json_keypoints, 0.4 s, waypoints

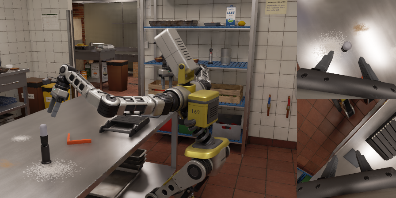R 333 -267 237, 0 0 -100, 34 94 0, 50. L 441 582 246, 17 39 -90, 91 -41 0, 70. Base. Camera -744 1434 653, 57 -79 -24, -81 -59 -1
{"right": {"points": [332.9, -267.0, 357.0, 321.3, -300.3, 237.1, 345.1, -234.2, 237.0]}, "left": {"points": [420.0, 534.9, 354.9, 481.7, 563.0, 246.1, 399.4, 600.3, 246.5]}, "base": [0.0, 0.0, 0.000]}

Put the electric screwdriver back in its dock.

{"done": true}
